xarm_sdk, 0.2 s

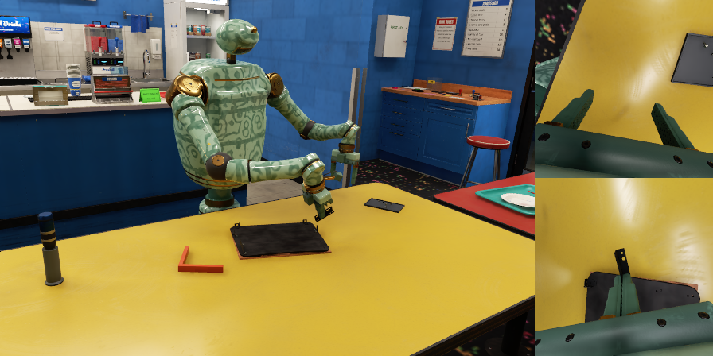R 528 -41 91, 0 44 -90, 91 -37 -18, 0. L 399 342 102, 0 -7 -100, 100 1 0, 87. Base. Camera 1240 -1279 661, -58 76 -30, 79 62 3
right.set_servo_cartesian([527.9, -41.0, 91.4, -168.5, -23.3, 63.4])
right.set_gripper_position(0)
left.set_servo_cartesian([399.2, 342.4, 101.9, 179.9, 4.1, 90.4])
left.set_gripper_position(673)
base.move(0.0, 0.0, 0.0)

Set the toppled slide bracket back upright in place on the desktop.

right.set_servo_cartesian([537.7, -52.7, 87.4, -165.4, -15.9, 46.6])
left.set_servo_cartesian([399.2, 342.0, 101.9, 179.9, 4.1, 90.4])
base.move(0.1, 0.2, 0.0)
